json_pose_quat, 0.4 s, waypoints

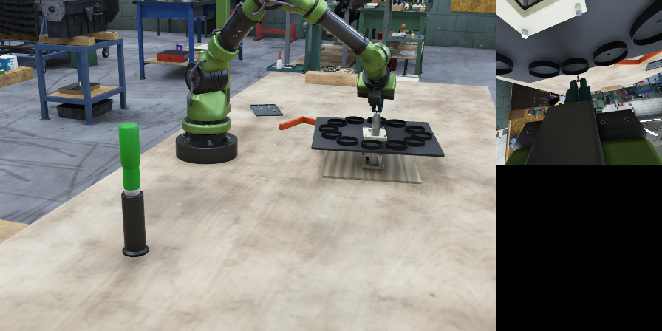R 433 189 131, 1 70 -71, -100 2 0, 6. Camera 563 -1418 504, -28 90 -33, 95 30 1
{"arm": {"position": [0.433, 0.189, 0.131], "rotation": [0.270, -0.649, 0.660, 0.265], "gripper": 0.006}}

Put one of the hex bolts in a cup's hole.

{"arm": {"position": [0.459, 0.168, 0.127], "rotation": [0.323, -0.570, 0.712, 0.253], "gripper": 0.000}}
